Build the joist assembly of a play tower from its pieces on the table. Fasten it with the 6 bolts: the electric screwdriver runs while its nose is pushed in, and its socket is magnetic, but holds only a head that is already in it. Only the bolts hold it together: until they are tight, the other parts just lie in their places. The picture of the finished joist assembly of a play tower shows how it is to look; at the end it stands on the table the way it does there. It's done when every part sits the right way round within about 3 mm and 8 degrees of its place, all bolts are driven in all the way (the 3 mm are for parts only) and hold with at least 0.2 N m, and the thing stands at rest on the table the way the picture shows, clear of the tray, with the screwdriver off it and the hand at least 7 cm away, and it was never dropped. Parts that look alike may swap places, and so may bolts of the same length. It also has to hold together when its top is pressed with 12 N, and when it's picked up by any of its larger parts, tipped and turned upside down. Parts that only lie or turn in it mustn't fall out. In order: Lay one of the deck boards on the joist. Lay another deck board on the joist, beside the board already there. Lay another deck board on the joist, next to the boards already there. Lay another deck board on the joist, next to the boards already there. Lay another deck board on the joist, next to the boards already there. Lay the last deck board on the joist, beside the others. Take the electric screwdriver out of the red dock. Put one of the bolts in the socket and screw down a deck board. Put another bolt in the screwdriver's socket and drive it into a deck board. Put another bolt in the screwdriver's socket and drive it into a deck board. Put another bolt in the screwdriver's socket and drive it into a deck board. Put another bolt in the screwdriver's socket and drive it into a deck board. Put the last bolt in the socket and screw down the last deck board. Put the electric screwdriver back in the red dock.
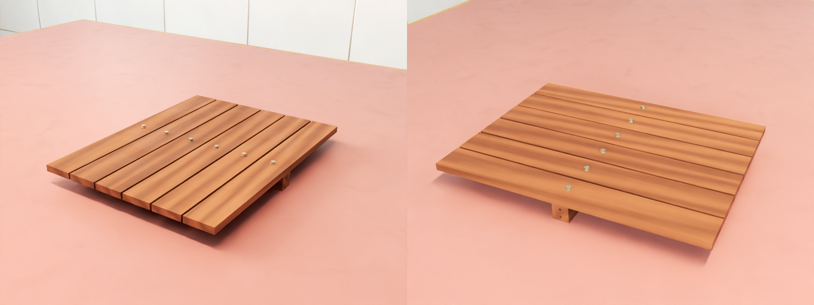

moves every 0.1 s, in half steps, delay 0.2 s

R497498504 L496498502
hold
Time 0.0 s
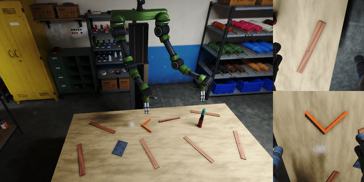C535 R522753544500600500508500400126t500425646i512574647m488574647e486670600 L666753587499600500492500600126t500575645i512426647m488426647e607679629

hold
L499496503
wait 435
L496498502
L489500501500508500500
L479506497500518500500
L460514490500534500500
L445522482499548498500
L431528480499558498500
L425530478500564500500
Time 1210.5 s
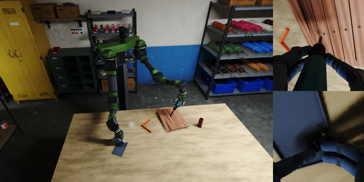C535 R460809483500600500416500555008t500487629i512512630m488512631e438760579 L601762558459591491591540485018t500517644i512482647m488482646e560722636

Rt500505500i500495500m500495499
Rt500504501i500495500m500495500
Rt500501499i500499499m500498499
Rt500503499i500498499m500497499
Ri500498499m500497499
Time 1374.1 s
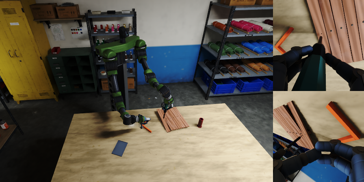C535 R525777518556571543419557511000t500496629i512504630m488503630e451758578 L572759544488598513598514488018t500517644i512482647m488481647e536714622

hold
hold
hold
hold
hold
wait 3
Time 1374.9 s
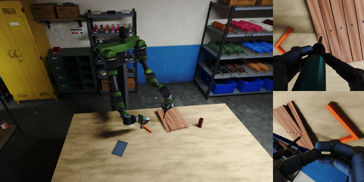C535 R525777518556571543419557511000t500496629i512504630m488503630e451758578 L572759544488598513598514488018t500517644i512482647m488481647e536714622

hold
hold
hold
hold
hold
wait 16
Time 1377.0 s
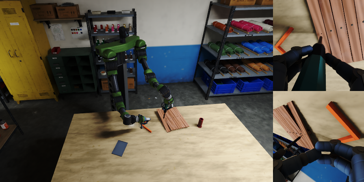C535 R525777518556571543419557511000t500496629i512504630m488503630e451758578 L572759544488598513598514488018t500517644i512482647m488481647e536714622

hold
hold
hold
hold
hold
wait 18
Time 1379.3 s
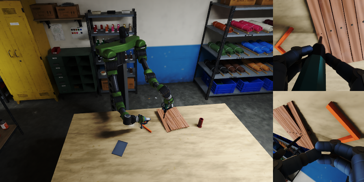C535 R525777518556571543419557511000t500496629i512504630m488503630e451758578 L572759544488598513598514488018t500517644i512482647m488481647e536714622

hold
hold
hold
hold
hold
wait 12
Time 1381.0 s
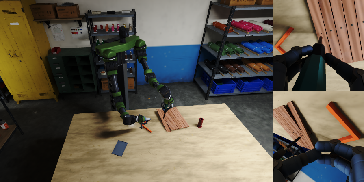C535 R525777518556571543419557511000t500496629i512504630m488503630e451758578 L572759544488598513598514488018t500517644i512482647m488481647e536714622

hold
hold
hold
hold
hold
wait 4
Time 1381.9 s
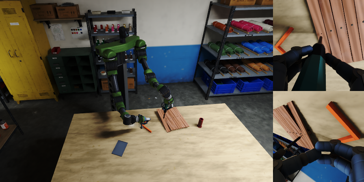C535 R525777518556571543419557511000t500496629i512504630m488503630e451758578 L572759544488598513598514488018t500517644i512482647m488481647e536714622

hold
hold
hold
hold
hold
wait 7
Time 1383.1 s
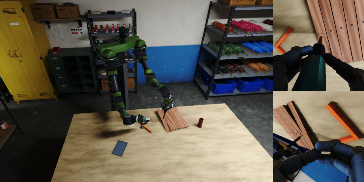C535 R525777518556571543419557511000t500496629i512504630m488503630e451758578 L572759544488598513598514488018t500517644i512482647m488481647e536714622

L498498505
L500502509
L499506512
L500506513
L500506513
L500508513
L501508511
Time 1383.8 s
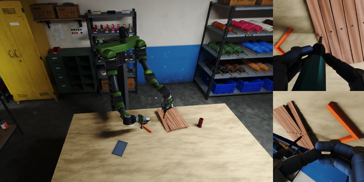C535 R525777518556571543419557511000t500496629i512504630m488503630e451758578 L571760545488598513598514488018t500517644i512482647m488481647e536716622

L499508507
L498508505
L498508505
L498506505
L501504506
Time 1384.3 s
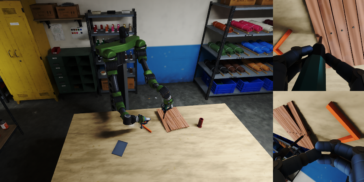C535 R525777518556571543419557512000t500496629i512504630m488503630e451758578 L571763546488598513598514488018t500517644i512482647m488481647e536719624

L501504506
L500504504
L498504505
L498504505
L498504505
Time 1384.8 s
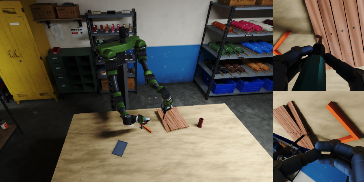C535 R525777518556571543419557511000t500496629i512504630m488503630e451758578 L571765546488598513598514488018t500517644i512482647m488481647e536720624

L500504504
hold
hold
L500496504
hold
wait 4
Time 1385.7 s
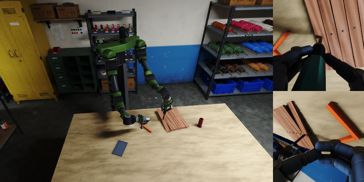C535 R525777518556571543419557511000t500496629i512504630m488503630e451758578 L571765546488598513598514488018t500517644i512482647m488481647e536720624

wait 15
L498496505
L498496510497500499500
L495496513493500499500
L496496520489500496500
L495496522488500497500
L495496522488500497500
